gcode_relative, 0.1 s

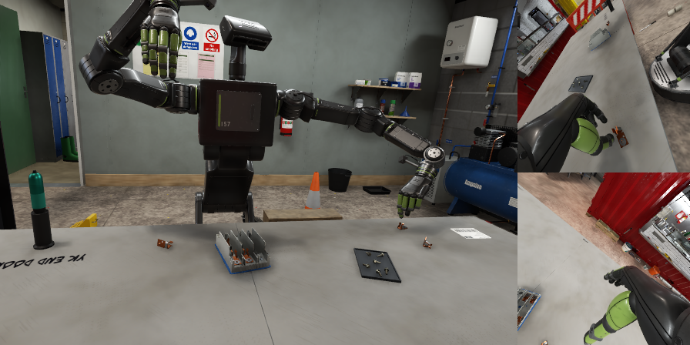R 515 -214 469, 0 0 -100, 100 0 0, 96, tips 15 -12 123, 21 106 124, 4 106 125, -13 107 122, -28 104 102. L 366 561 60, 0 0 -100, -41 91 0, 12, tips 15 -28 125, 15 -66 125, 6 -43 75, -10 -40 66, -21 -39 59. Base. Camera 1237 -176 441, -94 22 -25, 21 98 6

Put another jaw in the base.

T2 G91 G1 X-0.6 Y-0.9 Z-8.9 A0.4 B0.1 C-0.4 S11.5
